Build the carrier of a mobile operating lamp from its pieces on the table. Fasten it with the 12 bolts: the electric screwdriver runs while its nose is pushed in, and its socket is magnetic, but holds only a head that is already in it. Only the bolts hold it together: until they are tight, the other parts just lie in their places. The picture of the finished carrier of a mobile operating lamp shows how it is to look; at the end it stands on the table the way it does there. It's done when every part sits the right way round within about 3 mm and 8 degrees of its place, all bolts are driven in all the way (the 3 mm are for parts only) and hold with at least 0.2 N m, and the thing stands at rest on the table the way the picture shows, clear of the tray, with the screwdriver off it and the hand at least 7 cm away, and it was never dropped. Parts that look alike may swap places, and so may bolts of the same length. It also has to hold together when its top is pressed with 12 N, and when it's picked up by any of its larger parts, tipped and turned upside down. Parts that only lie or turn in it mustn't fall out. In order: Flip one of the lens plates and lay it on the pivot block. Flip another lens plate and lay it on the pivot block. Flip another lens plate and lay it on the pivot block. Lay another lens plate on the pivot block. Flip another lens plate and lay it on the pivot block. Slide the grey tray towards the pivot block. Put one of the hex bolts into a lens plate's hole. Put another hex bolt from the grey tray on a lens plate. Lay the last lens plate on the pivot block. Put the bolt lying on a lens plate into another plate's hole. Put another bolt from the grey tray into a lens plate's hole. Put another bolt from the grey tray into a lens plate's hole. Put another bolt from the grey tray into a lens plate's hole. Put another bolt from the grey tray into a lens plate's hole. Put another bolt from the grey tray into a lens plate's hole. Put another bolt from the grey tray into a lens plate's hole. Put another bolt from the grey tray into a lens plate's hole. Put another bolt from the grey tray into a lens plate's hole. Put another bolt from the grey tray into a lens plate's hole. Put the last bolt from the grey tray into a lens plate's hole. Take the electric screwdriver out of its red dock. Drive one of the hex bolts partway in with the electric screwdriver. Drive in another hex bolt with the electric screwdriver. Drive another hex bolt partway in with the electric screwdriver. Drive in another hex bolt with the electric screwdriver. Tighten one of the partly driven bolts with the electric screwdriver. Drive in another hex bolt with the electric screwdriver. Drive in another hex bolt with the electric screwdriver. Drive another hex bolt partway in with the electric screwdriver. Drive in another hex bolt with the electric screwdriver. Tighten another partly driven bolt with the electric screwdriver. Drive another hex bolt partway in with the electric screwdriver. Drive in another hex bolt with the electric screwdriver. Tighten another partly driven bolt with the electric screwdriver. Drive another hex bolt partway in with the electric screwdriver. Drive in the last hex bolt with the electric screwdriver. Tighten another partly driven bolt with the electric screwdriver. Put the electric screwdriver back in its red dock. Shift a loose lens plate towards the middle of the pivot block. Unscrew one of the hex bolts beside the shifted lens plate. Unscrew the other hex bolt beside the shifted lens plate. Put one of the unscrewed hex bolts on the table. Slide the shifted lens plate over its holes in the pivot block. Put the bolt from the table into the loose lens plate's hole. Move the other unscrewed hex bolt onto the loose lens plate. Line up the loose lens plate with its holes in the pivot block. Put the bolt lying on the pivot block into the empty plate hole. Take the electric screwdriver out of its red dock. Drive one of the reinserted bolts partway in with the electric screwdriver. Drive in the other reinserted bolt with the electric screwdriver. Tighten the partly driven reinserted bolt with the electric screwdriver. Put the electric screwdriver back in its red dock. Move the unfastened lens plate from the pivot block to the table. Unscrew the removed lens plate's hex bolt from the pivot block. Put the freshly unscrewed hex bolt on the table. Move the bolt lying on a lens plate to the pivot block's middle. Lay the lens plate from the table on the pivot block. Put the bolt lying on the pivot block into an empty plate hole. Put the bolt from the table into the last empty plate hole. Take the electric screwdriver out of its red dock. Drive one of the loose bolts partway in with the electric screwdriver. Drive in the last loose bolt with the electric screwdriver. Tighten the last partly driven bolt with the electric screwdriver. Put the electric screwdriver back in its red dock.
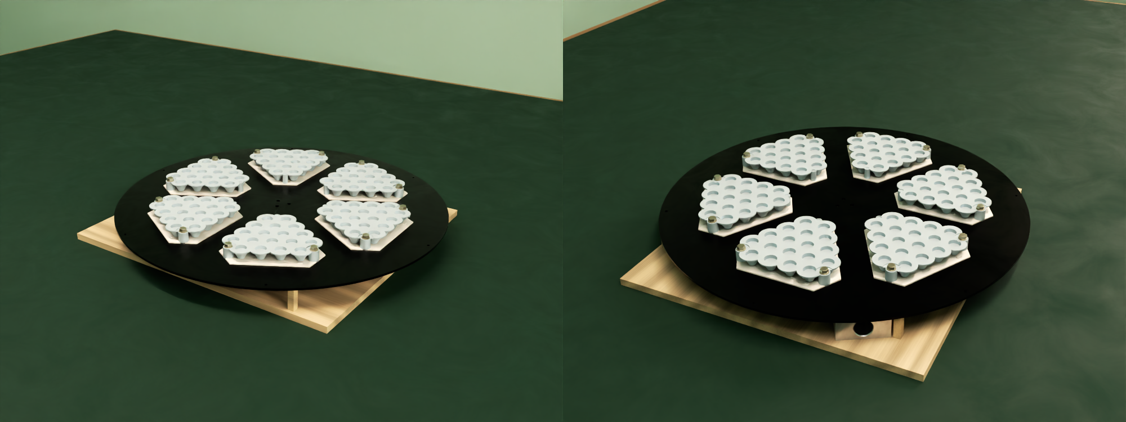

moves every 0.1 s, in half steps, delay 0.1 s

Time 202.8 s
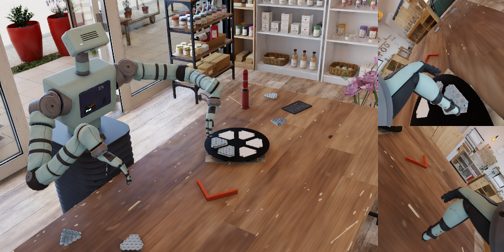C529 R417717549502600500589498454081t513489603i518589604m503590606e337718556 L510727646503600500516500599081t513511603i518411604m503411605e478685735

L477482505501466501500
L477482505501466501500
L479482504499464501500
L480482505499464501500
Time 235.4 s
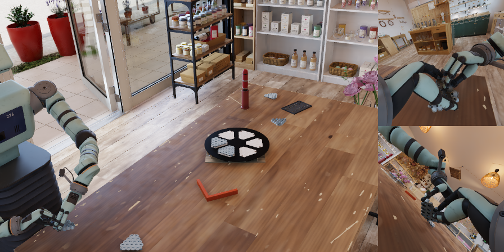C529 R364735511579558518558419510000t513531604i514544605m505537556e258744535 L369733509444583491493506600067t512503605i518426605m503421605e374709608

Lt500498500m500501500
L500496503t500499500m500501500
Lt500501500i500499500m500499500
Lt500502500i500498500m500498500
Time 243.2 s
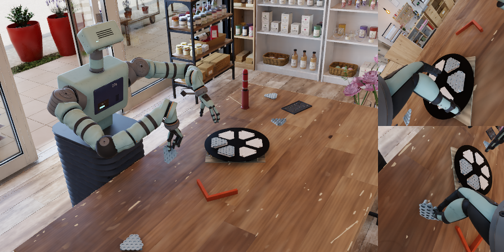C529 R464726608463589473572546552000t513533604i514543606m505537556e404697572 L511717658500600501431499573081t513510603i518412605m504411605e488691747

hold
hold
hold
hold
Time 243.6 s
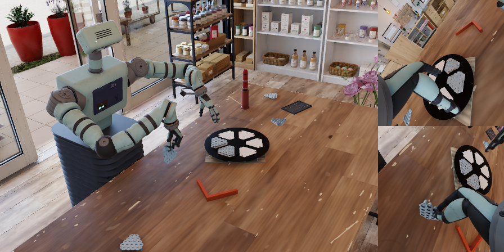C529 R464726608463589473572546552000t513533604i514543606m505537556e404697572 L511717658500600501431499573081t513510603i518412605m504411605e487691748

hold
hold
hold
hold
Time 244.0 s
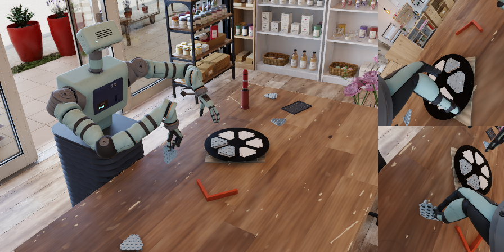C529 R464726608463589473572546552000t513533604i514543606m505537556e404697572 L511717658500600501431499573081t513510603i518412605m504411605e487691747

hold
R497500500
R497508497
R496520496
R496534499
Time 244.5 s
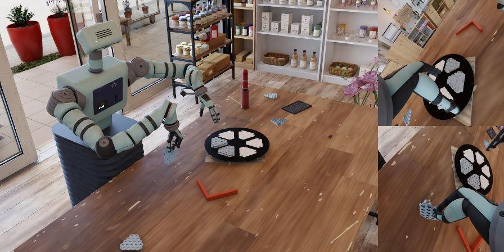C529 R464729607463589473572546552000t513533604i514543606m505537556e404699573 L511717658500600501431499573081t513510603i518412605m504411605e487691747

R499540501499500501500
R506536506494500508500
R511528511490500513500
R517522514489500514500
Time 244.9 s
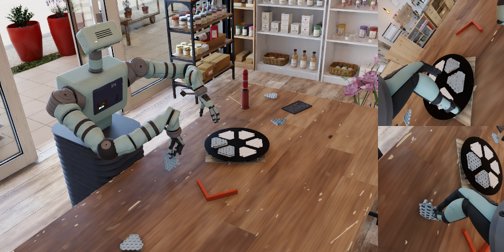C529 R465737609458585469569552550000t514533604i514543606m505537556e406702577 L511717658500600502431499573081t513510603i518412605m504411605e487691747

R517518514490500513500t500503499i500497499
R514520511493500507500t500501500i500499500
R511522509497500503500t500499500i500501500
R507524507501500499500t500498500i500502500
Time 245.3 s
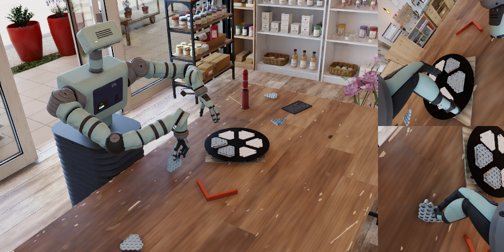C529 R469742611451580465565560547000t513532604i514544606m505537556e412700584 L511717658500600501431499573081t513510603i518412605m504411605e487691747

R504524504504500493500t500498500i500502500
R501524504506500489500t501498500i500503500
R500520503510500485500i500503500
R499514501514500478500t501495499i498514499m500500502
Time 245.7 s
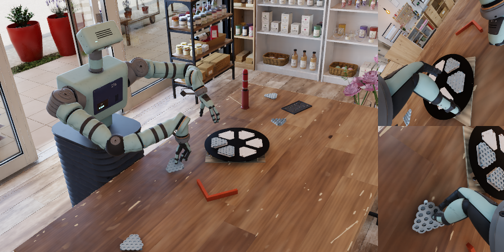C529 R471748613457585469569553550002t513526605i514545606m505537556e409705585 L511717658500600501431499573081t513510603i518412605m504411605e487691747

R499508501519500473500t501488499i498521497m500499504e461542485
R499502501520500472500t500486499i498524495m500500504
R500500500520500472500t500499500i499507498m500500502
R503500503519500473500t499500500i499506500m500500502
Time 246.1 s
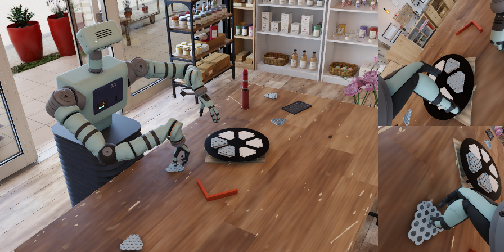C529 R472750613476595482577530556022t513516604i513564603m505537560e400714581 L510717658500600501431499573081t513510603i518412605m504411605e487691747

R504500504517500478500t500497501i500507501m500500502
R504496507514500483500t500488501i500512501
R504490507510500487500t500489500
R503480506506500492500t500491499i500503501
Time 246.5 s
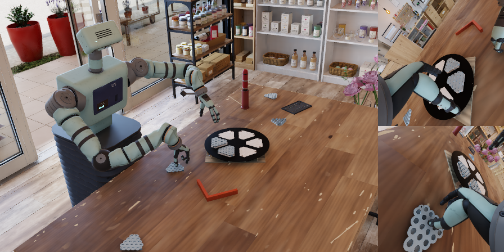C529 R473749615489599493580513558033t513510605i512573604m505537562e395718581 L511717658500600501431499573081t513510603i518412605m504411605e487691747

R500472503503500494500t500498499i501498501
R499474499i500497501
R499480499i500498501
R499486499
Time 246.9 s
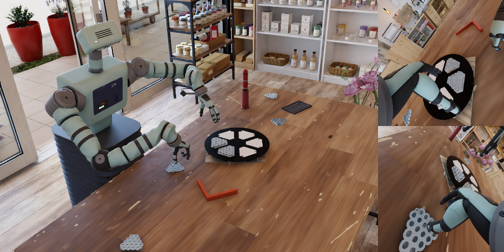C529 R474745615492599494580510558034t513507604i513571605m505537562e395717579 L511717658500600501431499573081t513510603i518412605m504411605e487691747

hold
hold
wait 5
R496486501 L492500491500498500500
R494470500500502500500t500498501i500502500 L482504479500494500500
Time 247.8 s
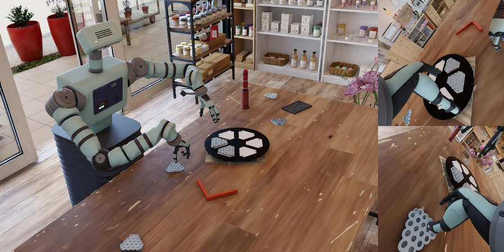C529 R474744615492599494580510558034t513507604i512571606m505537562e395716579 L510717657500600501431499573081t513510603i518412605m504411605e488691747

R487460484500508500500t500493501i500508500 L468510461500490500500
R478454466500514497500t500487501i500513500 L454518444499486499500
R464458449500524497500t500484498i501516498e466496466 L446522433499484499500
R453468437500532497500t500489498 L446522430500482497500
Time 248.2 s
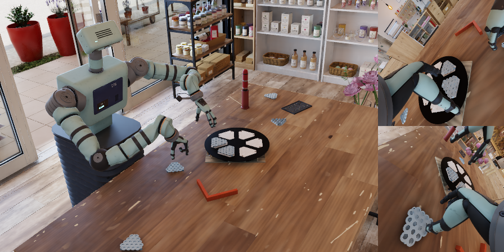C529 R471735610493600495585509551049t513498605i512582606m505537562e391714573 L503721648500600501425499566081t513510603i518412605m504411605e491697734

R446476430501534496500 L443522427500482497500
R444480429501536496500i500502499 L440520427500482500500
R446478427500536497500 L441524429500484500500
R446474427500536497500t500499500e441494468 L444532432499486499500
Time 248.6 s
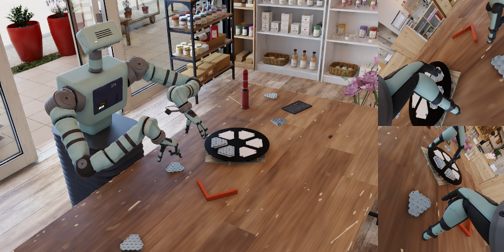C529 R460731595495600497596506527059t513490603i513587605m505537562e377714563 L491727632500600501417500555081t513510603i518412605m504411605e490703711

R447474432500536497500 L448538436499488499500
R444476434500536497500 L453542443497488500500
R446476436500536497500 L454542447497490500500
R447478437500536497500e444486482 L455538449499492499500
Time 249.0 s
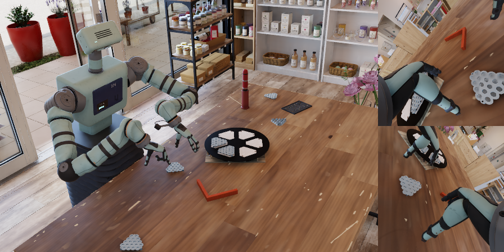C529 R448726580497600499600503499059t513489603i513586605m505537562e362711557 L480736617501600501412500547081t513510603i518412605m504411605e484710695

R448478436500536497500 L466530460500492500500
R447478434500536497500 L479522476
R451478436500534497500e446482488 L489510491497498500500
R455476440500532497500 L497500500
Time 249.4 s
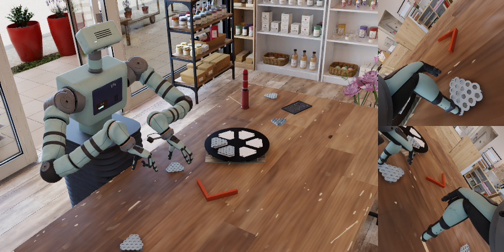C529 R437721565500600500596500472059t513489603i513586605m505537562e349707553 L474743609501600501409500542081t513510603i518412605m504411605e479713688

R464480454499526499500 L500498503
R476486470499518499500
R489492486
hold
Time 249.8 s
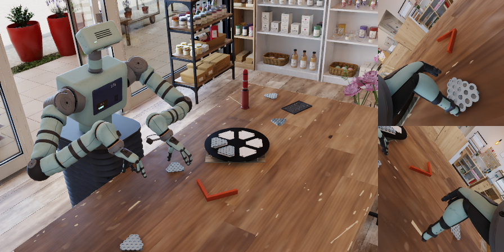C529 R431718555502600500590498456059t513489603i513586605m505537562e342704552 L473743609501600500409501542081t513510603i518412605m504411605e479713688

R499496501499502501500
hold
hold
hold
